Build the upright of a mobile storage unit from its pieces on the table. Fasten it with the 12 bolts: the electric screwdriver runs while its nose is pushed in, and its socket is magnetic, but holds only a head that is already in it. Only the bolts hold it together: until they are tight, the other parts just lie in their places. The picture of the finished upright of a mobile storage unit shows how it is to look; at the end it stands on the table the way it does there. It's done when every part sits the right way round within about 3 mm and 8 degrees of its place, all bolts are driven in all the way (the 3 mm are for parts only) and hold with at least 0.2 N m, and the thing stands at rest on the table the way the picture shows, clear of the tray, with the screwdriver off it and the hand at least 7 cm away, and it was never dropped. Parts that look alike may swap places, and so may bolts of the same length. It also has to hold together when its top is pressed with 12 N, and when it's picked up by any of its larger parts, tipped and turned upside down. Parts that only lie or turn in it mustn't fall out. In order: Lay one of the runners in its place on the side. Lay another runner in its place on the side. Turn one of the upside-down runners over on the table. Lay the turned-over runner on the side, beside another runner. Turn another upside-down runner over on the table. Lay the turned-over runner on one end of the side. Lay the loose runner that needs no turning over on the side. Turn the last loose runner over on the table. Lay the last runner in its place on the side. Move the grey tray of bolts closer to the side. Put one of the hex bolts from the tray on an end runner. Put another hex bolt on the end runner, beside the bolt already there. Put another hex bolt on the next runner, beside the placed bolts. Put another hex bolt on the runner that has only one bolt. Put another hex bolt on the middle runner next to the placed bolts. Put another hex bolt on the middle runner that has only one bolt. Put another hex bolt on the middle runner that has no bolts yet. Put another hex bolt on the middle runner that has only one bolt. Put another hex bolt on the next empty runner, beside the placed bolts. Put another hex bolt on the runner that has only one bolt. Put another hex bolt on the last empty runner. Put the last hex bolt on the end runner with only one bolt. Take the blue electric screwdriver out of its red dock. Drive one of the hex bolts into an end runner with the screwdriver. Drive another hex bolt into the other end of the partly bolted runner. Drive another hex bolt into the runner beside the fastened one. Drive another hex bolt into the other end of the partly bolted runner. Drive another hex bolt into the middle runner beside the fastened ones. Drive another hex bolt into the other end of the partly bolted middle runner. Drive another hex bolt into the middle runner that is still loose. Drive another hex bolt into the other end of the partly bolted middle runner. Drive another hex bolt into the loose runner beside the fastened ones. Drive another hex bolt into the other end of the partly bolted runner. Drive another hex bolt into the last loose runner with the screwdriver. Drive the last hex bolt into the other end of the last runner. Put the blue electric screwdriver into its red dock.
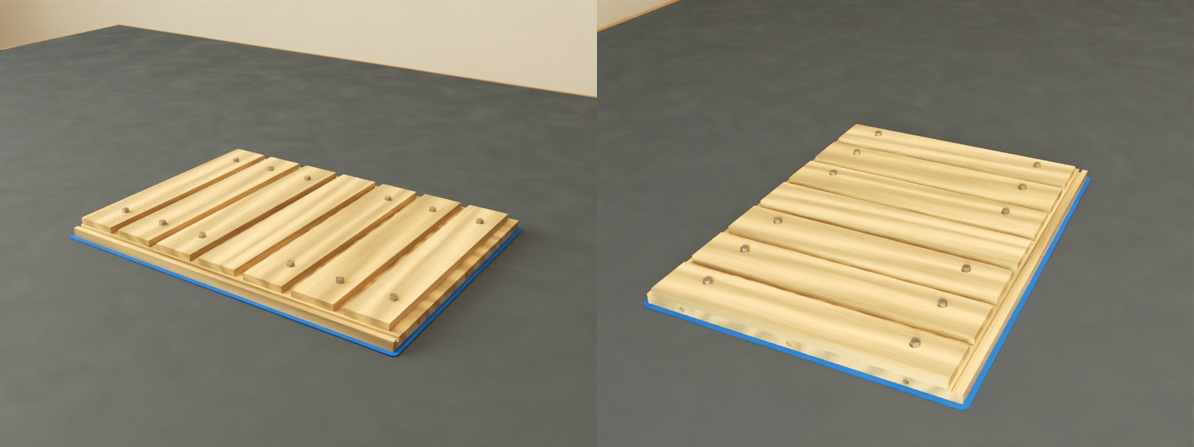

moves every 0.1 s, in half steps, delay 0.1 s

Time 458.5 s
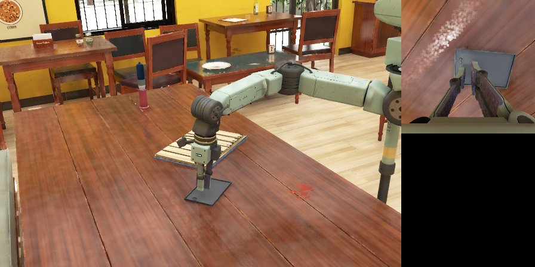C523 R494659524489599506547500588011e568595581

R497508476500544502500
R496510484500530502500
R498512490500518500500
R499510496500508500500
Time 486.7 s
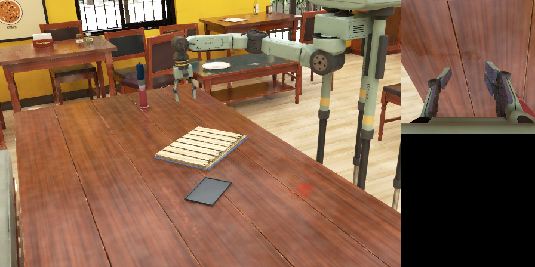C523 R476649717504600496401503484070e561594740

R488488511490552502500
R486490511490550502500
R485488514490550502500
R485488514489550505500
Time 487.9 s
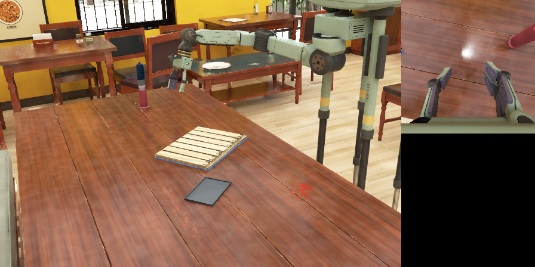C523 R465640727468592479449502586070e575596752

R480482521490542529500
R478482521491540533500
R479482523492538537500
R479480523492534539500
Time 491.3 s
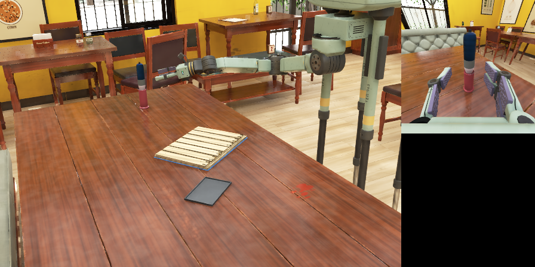C523 R446630741403521511511499599070e592630759

R477504505
R466506506
R459510507
R453510509e463486482
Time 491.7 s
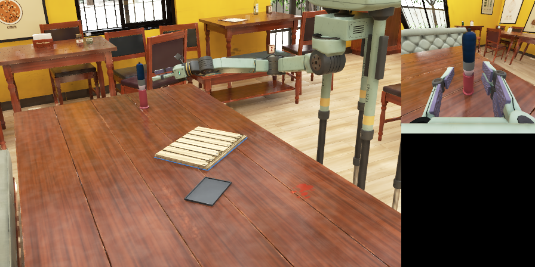C523 R440631743403521511511500599056e586629757

R452510507
R456510504500500500500
R460510505
R464508504
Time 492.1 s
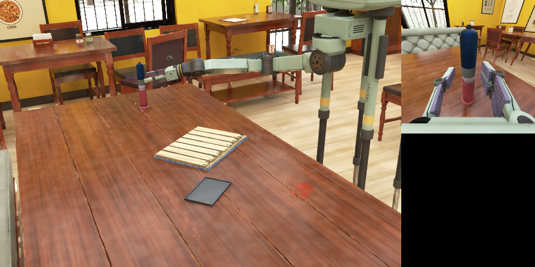C523 R431634744403521510511500599056e579626753

R472506504
R480504502
R488502503
R492500502
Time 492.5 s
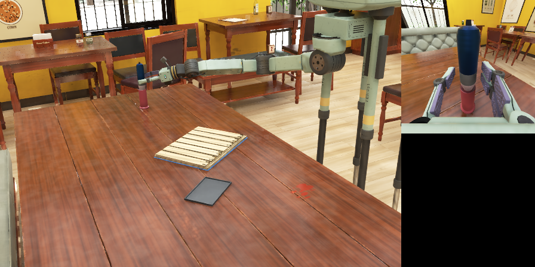C523 R424635745403521510511500599056e573625749

R494500499
hold
hold
hold
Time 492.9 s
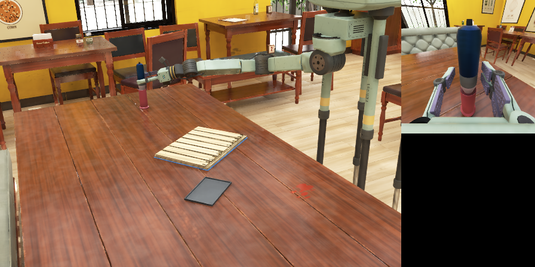C523 R423635745403521510511500599056e573625749

hold
R500500502500500500464
hold
hold
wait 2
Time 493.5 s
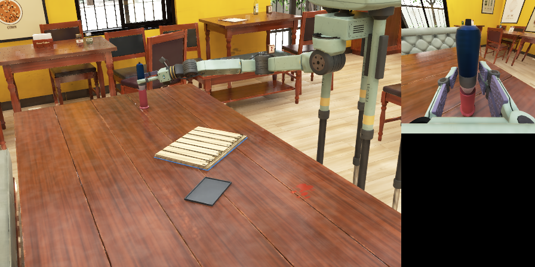C523 R423635745403521510511500599037e573625749

R500500500
hold
hold
hold
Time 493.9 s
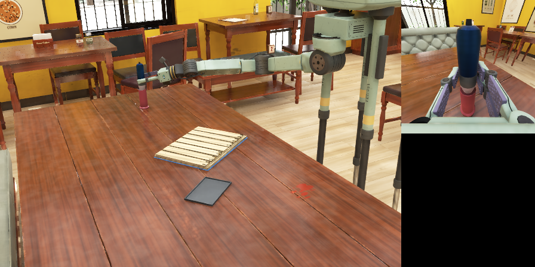C523 R423635745403521510511500599037e573625749

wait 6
R500496500
R500492500
R500482500
R500466500e499474504
R500456500
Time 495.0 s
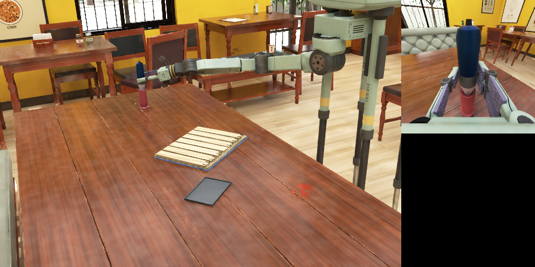C523 R423632745403521511511500599037e573622749

R502450500
R502444498
R502436498
R502432498e499448506
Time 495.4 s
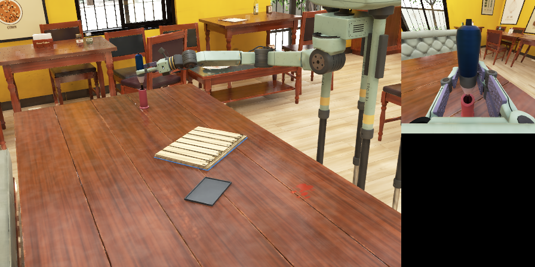C523 R423620745403521511511500599037e572614750

R502428498
R506434492500494498500
R510442481499486494500
R520466469500480490500
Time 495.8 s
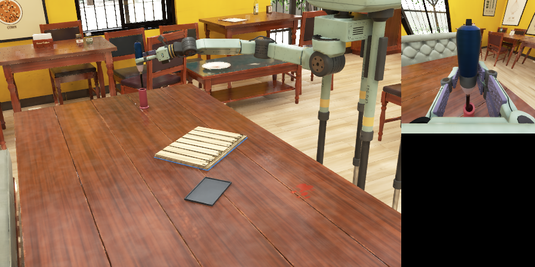C523 R424607743403523506506500600037e573601751

R527484455501472485500e521438510
R535498445502466483500e519470510
R540506433504460481500
R544514422505456478500
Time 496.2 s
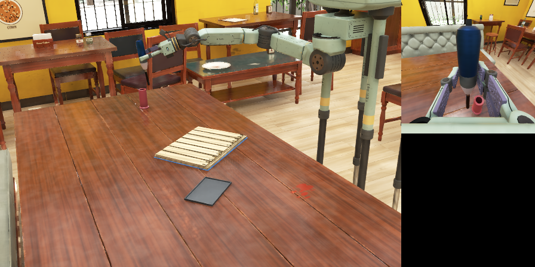C523 R432606731408535484482499598037e577593753

R548508413506452480500
R550510413506454482500
R548514411508456482500
R547516409510456481500
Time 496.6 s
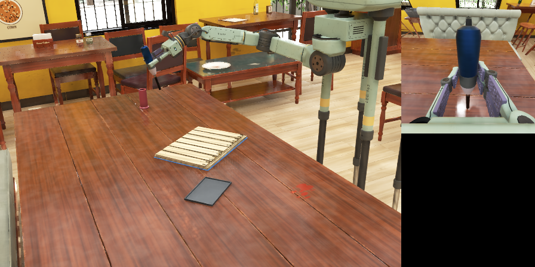C523 R442609712424550458450499587037e575597753

R553518408513456483500
R558520411513458483500
R562520412513458485500
R564520414515460486500
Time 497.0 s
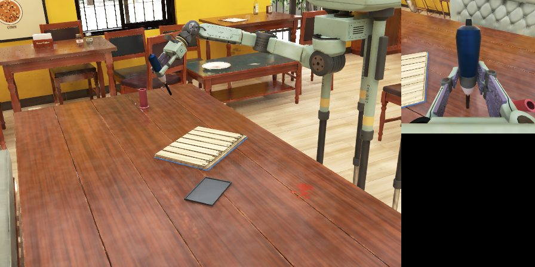C523 R454613693448563442425499567037e571597749

R563522416516460488500
R563524418516462488500
R564524422516464490500
R568520421517464492500
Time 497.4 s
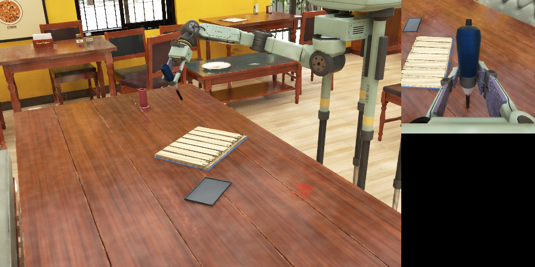C523 R466617677467572439411499546037e568596747

R574520420517462492500
R573520426515464495500
R574520428516466496500
R578518427518464496500
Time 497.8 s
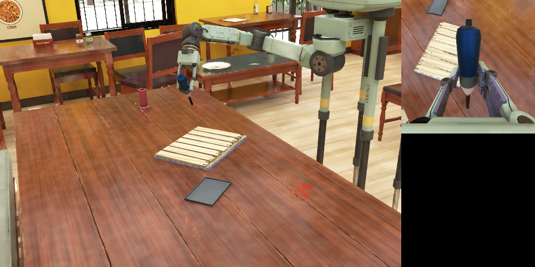C523 R482622660487581443402499520037e565594743

R580518428518464498500e480480476
R579518433516466498500
R582522436516466500500
R582524438516466500500
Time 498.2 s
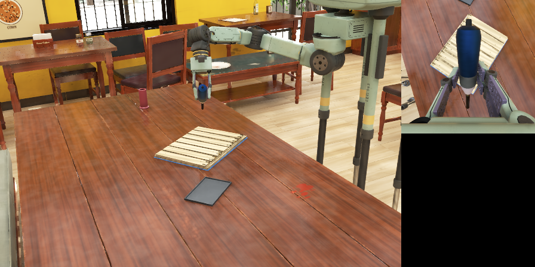C523 R499627645502588453400499493037e561590738

R583522442517466502500
R586522446515464505500
R587522449515464505500
R587524451515466505500
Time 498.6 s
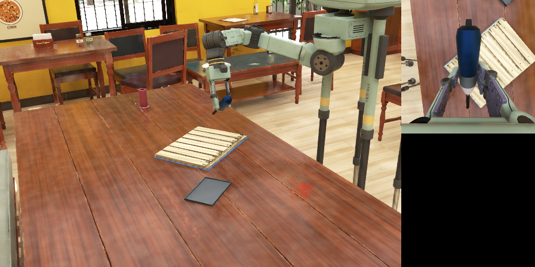C523 R521633630511594468407499464037e555586730

R586524454516466507500
R592524454514464509500
R597522457514462509500e481474451
R594522462514464509500
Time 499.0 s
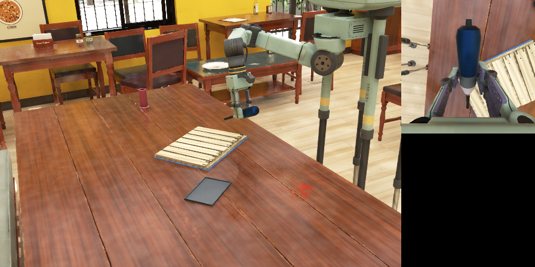C523 R541639621511598483420498440037e551582720

R594522464515462511500
R589528467513464513500
R578534472511468514500
R565540477511472514500
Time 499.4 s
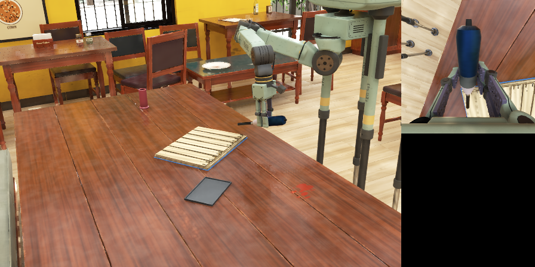C523 R560646613503600496439499420037e546577705

R546548485512482516500
R529550493512490516500e483520444
R516546496509494512500e481536459
R506534499504498509500
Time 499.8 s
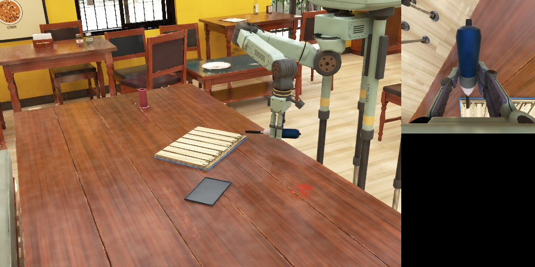C523 R567657611492600504448500415037e543580692

R504520501503500505500
R502508502
R500500500
hold
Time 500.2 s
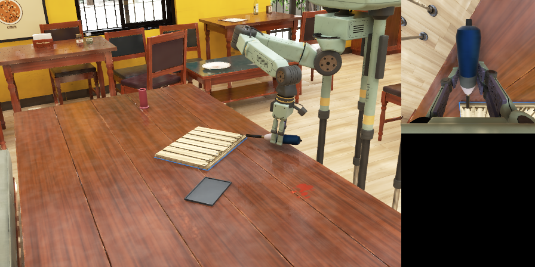C523 R568661611490599506448500415037e542580690

hold
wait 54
R501498504
R500500510
R497500515
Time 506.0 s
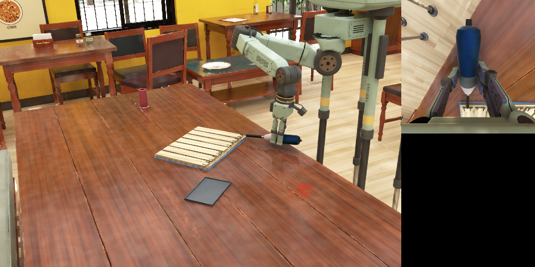C523 R568661612490599506448500415037e542580691

R496502517
R495502515
R494500510
R492498508
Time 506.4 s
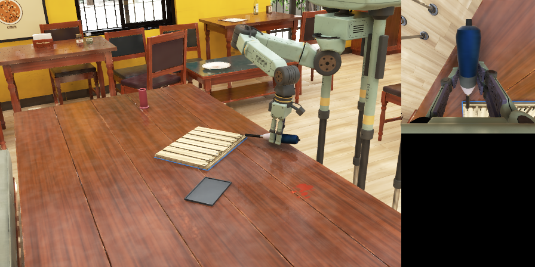C523 R567662615490599506448500415037e543581695

R491498506
R493498506
R495498503
hold
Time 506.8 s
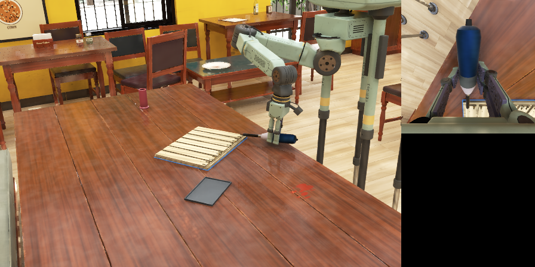C523 R565662616490599506448500415037e543581696

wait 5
R496500501
R497502503
R497502505
R499500506
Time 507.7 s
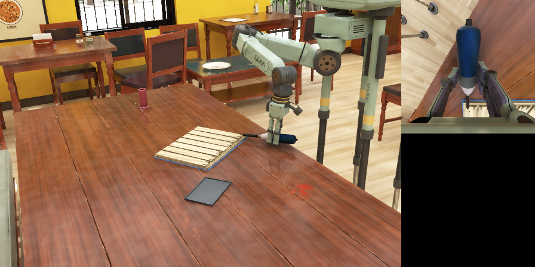C523 R565662616490599506448500415037e543581697

R497500503
R496500499
R496500501
R498500502
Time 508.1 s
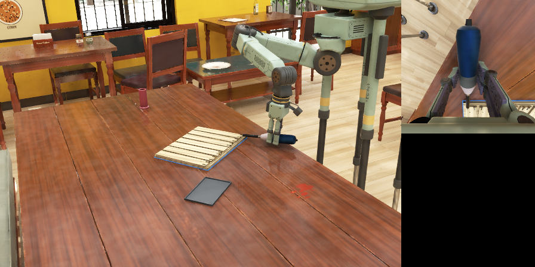C523 R565662616490599506448500415037e543581696

R497500503
R494500501
R492500502
R493502504
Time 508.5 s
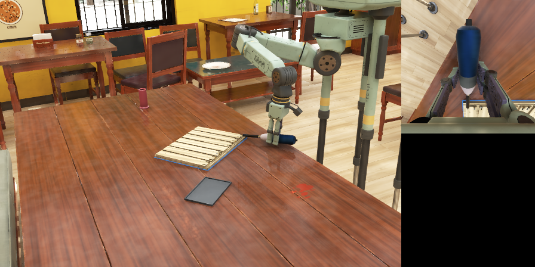C523 R565663617490599506447500415037e543581696

R493502504
R493502504
hold
R493500506
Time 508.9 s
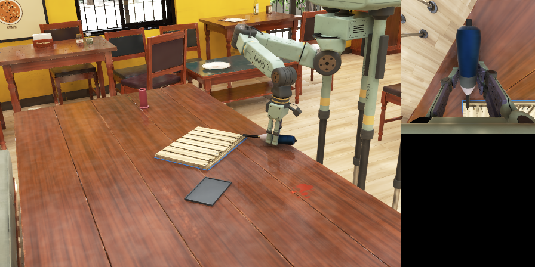C523 R564663617489599506448500415037e543581696

hold
hold
hold
hold
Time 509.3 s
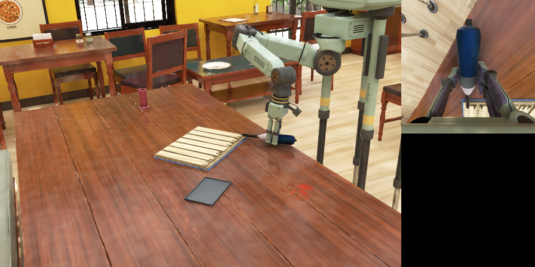C523 R564663617490599506448500415037e543581697

hold
hold
hold
R496500501
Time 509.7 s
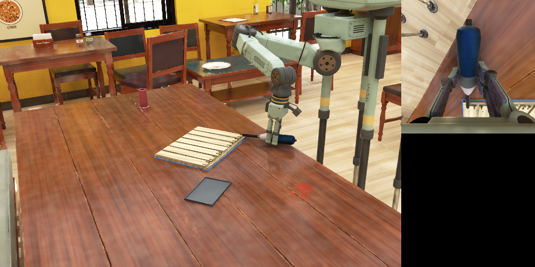C523 R564663617490599506448500415037e543581697

R498498500
R502492500
R503482497497500495500
R502466500493500489500
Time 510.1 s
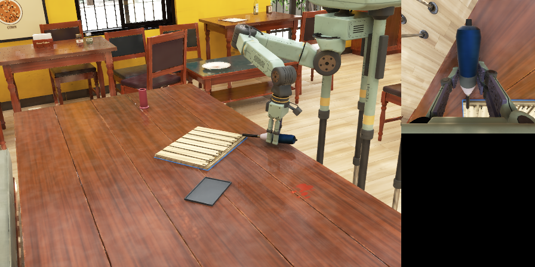C523 R565661617491599505448500415037e543581698

R498444502487500480500
R490430509481500471500
R478424513477500462500
R471430515474500457500
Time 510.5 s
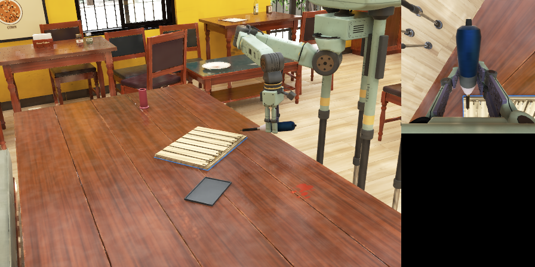C523 R562647618512599492448499415037e547586713

R463436517471500453500
R457442520470500449500
R452448525470500449500
R445454529470500451500
